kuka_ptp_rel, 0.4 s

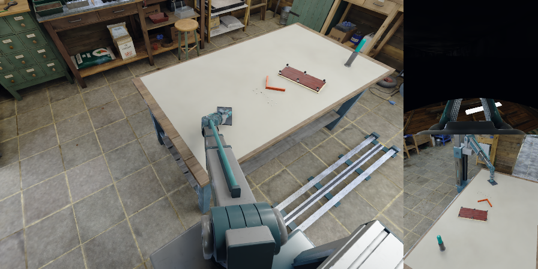R joints 27 63 97 97 -86 -40 -75, 638 -459 23, 30 -87 -39, 94 33 -1, 10. Torso joints 680. Base. Camera 18 130 902, 51 -33 -79, -54 -84 0

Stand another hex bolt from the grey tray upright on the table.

PTP_REL {A1 -0.03, A2 -0.14, A3 0.4, A4 0.4, A5 -0.15, A6 -0.02, A7 0.21}
GRIP(9.9)
